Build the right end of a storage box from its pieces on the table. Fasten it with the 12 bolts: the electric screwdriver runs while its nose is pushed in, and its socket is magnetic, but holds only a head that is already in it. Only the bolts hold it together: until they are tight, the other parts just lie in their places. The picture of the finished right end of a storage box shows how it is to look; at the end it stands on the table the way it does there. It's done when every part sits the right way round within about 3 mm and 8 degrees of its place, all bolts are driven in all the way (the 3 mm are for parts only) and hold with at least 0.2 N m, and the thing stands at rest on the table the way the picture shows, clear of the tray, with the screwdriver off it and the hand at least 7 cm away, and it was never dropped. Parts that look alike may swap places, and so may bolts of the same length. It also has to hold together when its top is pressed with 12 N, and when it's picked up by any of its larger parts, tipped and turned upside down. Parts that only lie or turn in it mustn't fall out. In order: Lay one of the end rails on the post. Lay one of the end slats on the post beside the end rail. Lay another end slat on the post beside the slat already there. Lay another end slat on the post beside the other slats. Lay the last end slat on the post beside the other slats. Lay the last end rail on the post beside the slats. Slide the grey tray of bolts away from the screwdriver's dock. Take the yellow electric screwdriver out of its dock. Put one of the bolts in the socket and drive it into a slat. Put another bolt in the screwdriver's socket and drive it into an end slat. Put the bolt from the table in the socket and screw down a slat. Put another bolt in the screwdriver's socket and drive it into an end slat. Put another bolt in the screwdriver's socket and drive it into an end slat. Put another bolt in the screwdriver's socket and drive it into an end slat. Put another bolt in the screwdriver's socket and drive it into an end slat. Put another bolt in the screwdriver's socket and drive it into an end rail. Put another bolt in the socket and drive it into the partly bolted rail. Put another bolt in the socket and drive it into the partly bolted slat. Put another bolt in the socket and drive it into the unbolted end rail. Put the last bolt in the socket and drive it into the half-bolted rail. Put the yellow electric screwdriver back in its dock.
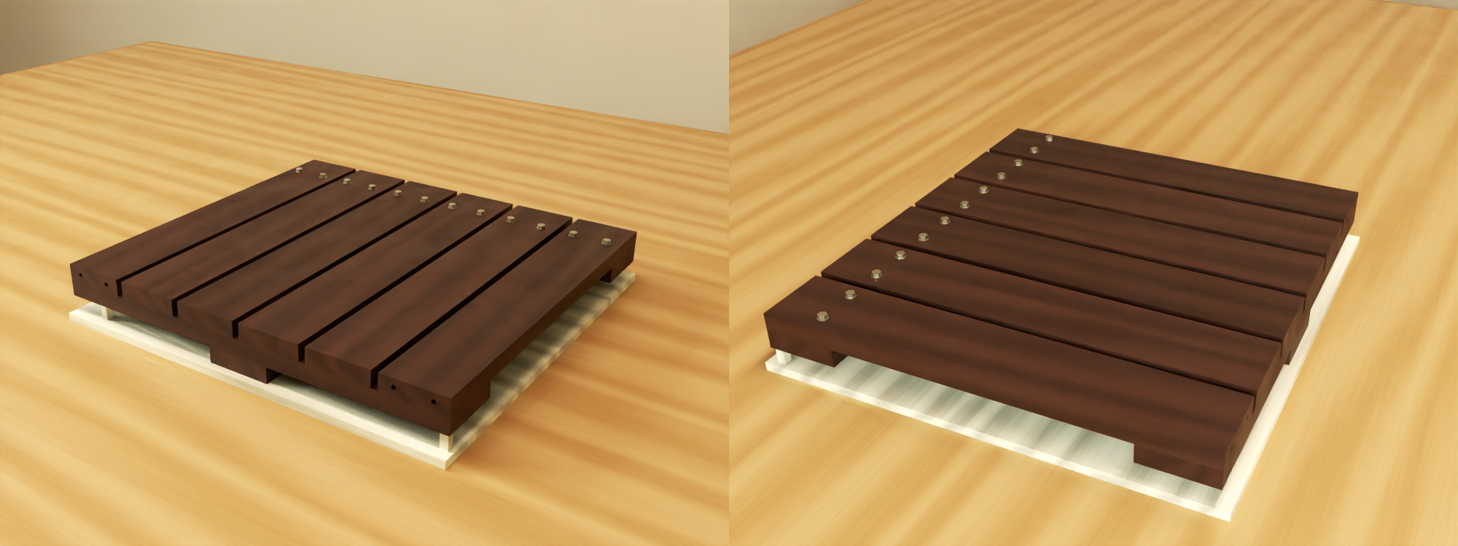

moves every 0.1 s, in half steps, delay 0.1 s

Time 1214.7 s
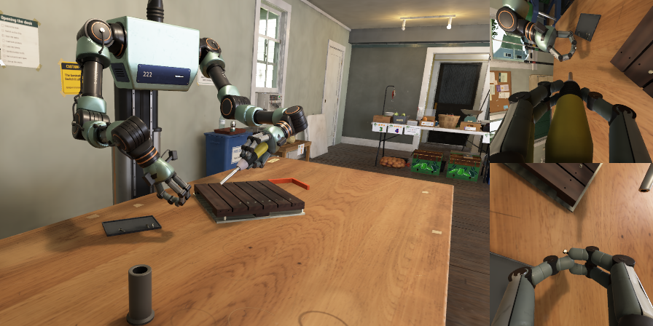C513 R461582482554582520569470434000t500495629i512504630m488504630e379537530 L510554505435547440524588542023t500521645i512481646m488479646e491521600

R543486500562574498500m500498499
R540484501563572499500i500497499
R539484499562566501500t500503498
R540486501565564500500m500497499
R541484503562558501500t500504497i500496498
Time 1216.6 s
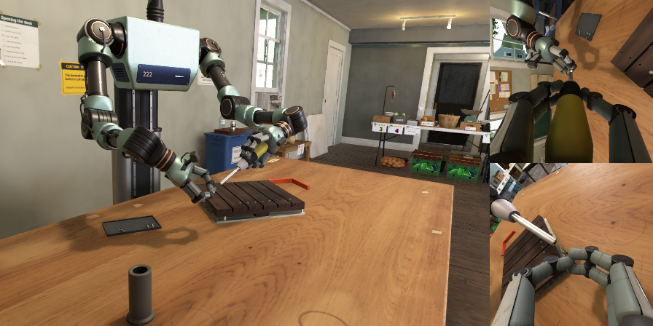C513 R481573484575562524492545411000t500496629i512504630m488502630e385537531 L510554505435547440524588542023t500521645i512481646m488479646e491521600

hold
Rt500505496i500495497m500497498
Rt500504498i500496498m500498499
hold
Rt500504497
Rt500503498i500497498
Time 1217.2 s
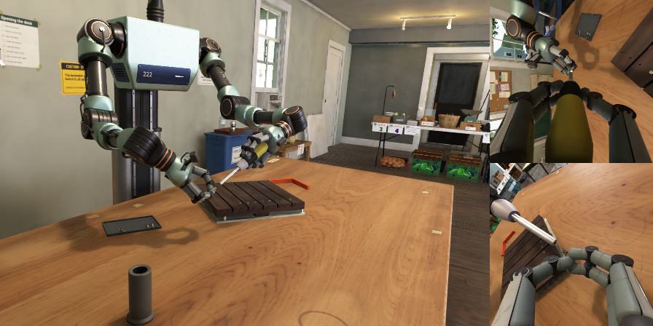C513 R481573484575562524492545411000t500496629i512504631m488503630e385537531 L510554505435547440524588542023t500521645i512481646m488479646e491521600

R499498504m500498499
hold
hold
R499496502
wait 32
R501496503499500502500
R501494503498502503500
R504490505497506505500
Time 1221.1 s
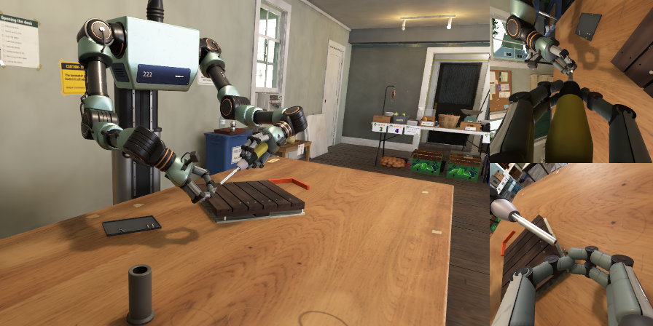C513 R481573484574562524492544411000t500496629i512504631m488503630e385537531 L510554505435547440524588542023t500521645i512481646m488479646e491521600

R504490508496508507500
R506488506496508509500
R502488504497506508500
R503490502497504505500
R504494505
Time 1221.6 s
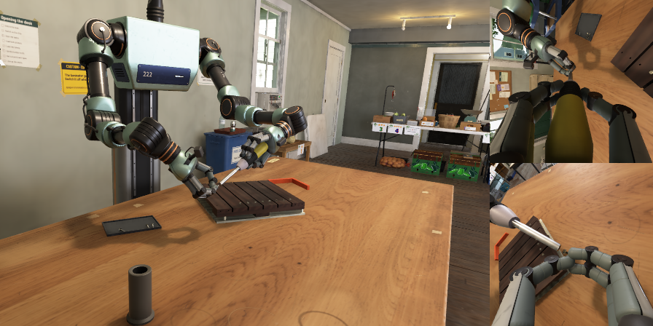C513 R483571485572568518484541410000t500496629i512504631m488503630e387538534 L510554505435547440524588542023t500521645i512481646m488479646e491521600

R503494507
R501496506
R499496504
R501496503
hold
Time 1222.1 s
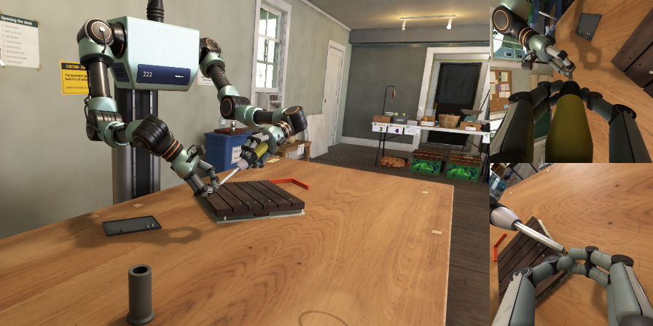C513 R484570486571568517483540410000t500496629i512504631m488503630e388538535 L510554505435547440524588542023t500521645i512481646m488479646e491521600

R501498503
hold
R499498504
hold
R501498503499496504500
R501498503496498507500
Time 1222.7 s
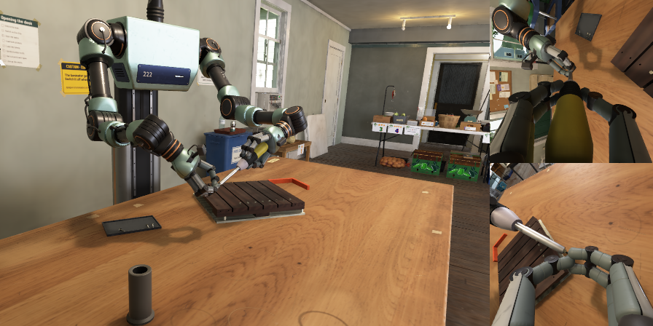C513 R484571486570569518483540410000t500496629i512504631m488503630e388538534 L510554505435547440524588542023t500521645i512481646m488479646e491521600

R499496502484504506500 Li500515494
R498496503482504509500
R499492502489496517500
R500492500491492521500
R500494500484500513500
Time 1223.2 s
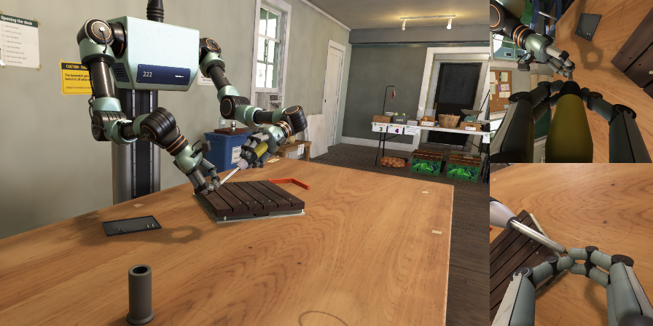C513 R484570486561578510481527406000t500496629i512504631m488503630e393537537 L510554505435547439524588542023t500521645i512481646m488479646e491521600

R496496502484504506500
R497494505489502505500
R499494502498498506500
R500496500
hold
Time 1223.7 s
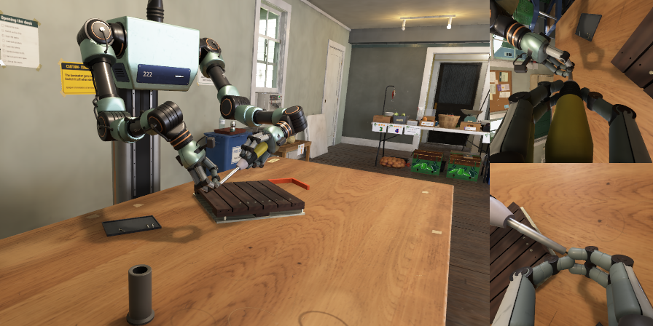C513 R484570486557582504479519404000t500496629i512504631m488503630e394538539 L509554505435547439524588542023t500521645i512481646m488479646e491521600

hold
hold
hold
hold
hold
hold
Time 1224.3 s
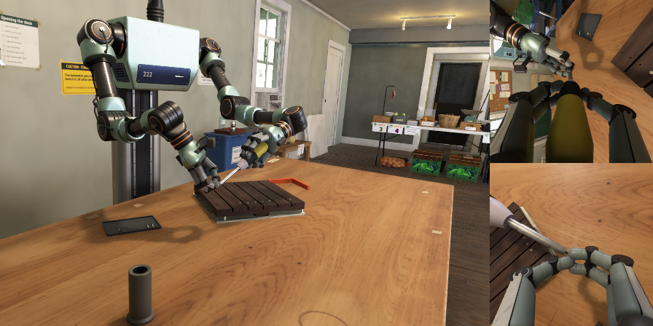C513 R484570485557582504479520404000t500496629i512504631m488503630e395538539 L510554505435546439524588542023t500521645i512481646m488479646e491521600

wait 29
Li500515495
hold
hold
hold
hold
hold
hold
hold
hold
hold
hold
R499498502
Rt500500498i500499498m500500499
Rt500495500i500505500m500506500
Rt500490501i500509500m500510500
Rt500490502i500510501
Rt500492500i500506500
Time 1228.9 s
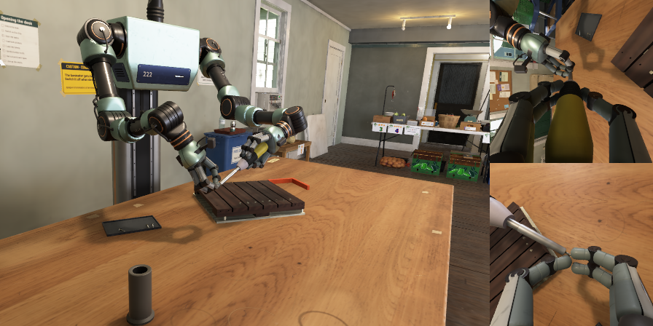C513 R484570485557582504479520404005t500488630i512511631m488511630e395538539 L510554505435547439524588542023t500521645i512481646m488479646e491521600

Rt500495500i500503500
Rt500499499
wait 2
Rt500501500
R498496503
R496492502
R492486502 L499496504
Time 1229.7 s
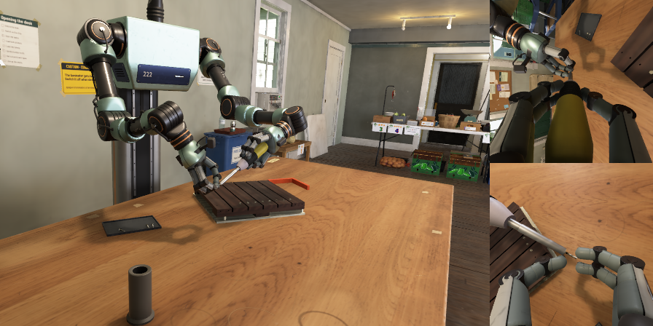C513 R484570486557582504479520404011t500485629i512514631m488513630e395538539 L510554505435547440524588542023t500521645i512481646m488479646e491521600

R484480502 L504494508502502497500
R478476500 L521492519504502491500
R477470499 L538490533508504484500
R483476501 L556492547512506479500
R492486502 L566490553514506476500
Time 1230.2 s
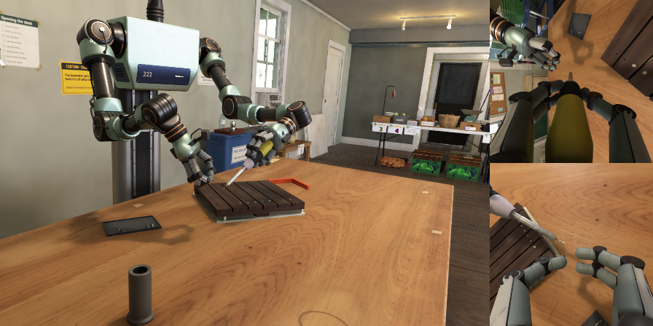C513 R479564485557582504479520404011t500485629i512514631m488513630e391538538 L517553511439556444534582546023t500521645i512481646m488479646e495520601

L573492556516508472500
L573492553516508472500
L573494556516508472500
L577494561517510471500
L574494562519510472500
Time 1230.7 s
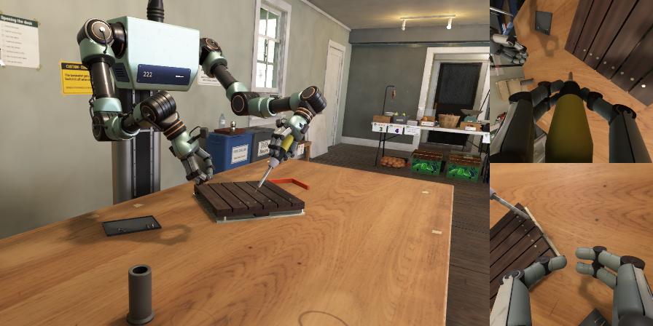C513 R479564485557582504479520404011t500485629i512514631m488513630e391538538 L535551524451576457554566552023t500521645i512481646m488479646e501516603

L575492560519510472500
L574490559518510473500
L574488559518512473500
L566492553519512474500
L554498545517508478500
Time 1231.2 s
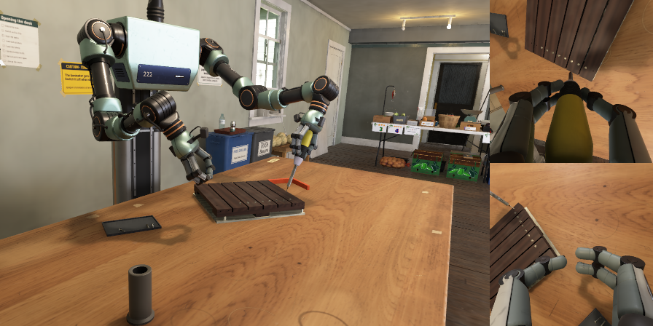C513 R479563485557582504479520404011t500485629i512514631m488513630e391538538 L558549540470592477575538555023t500521645i512481646m488479646e510508605

L533508529512506486500
L516516516506504492500
L503516507
L496512502501500498500
L494504501
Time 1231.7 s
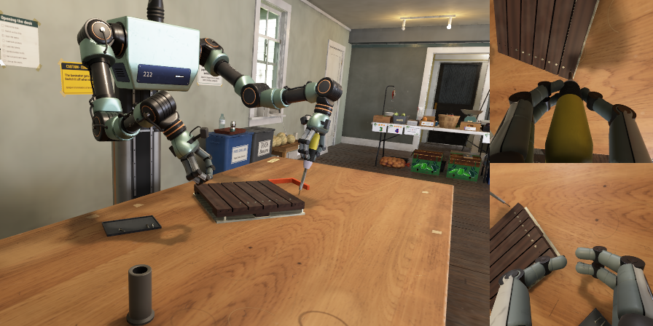C513 R479564485557582504479520404011t500485629i512514631m488513630e391538538 L563553544476595482579530554023t500520645i512481646m488479646e511507605

hold
hold
hold
hold
hold
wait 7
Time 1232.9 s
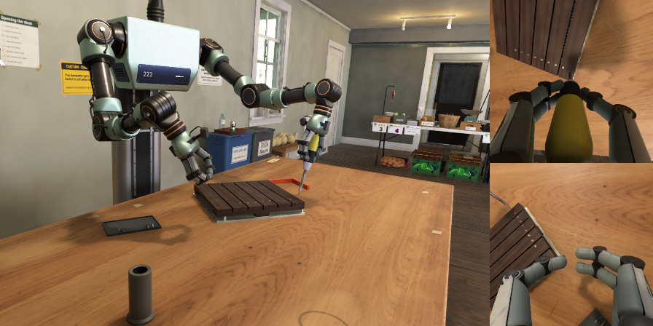C513 R479564485557582504479520404011t500485629i512514631m488513630e391538538 L562554544476596483579529554023t500520645i512481646m488479646e511508605

hold
hold
hold
hold
hold
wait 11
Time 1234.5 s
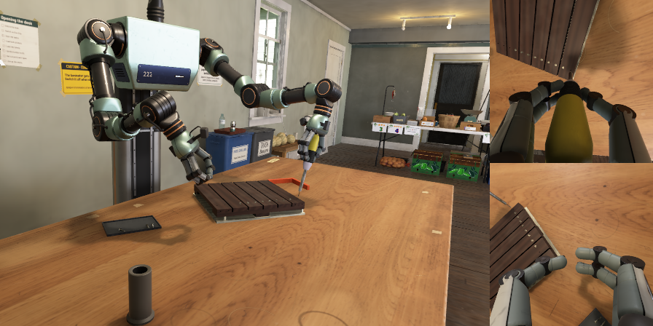C513 R479564485557582504479520404011t500485629i512514631m488513630e391538538 L562554544476596483579529554023t500520645i512481646m488479646e511508605

hold
hold
hold
hold
hold
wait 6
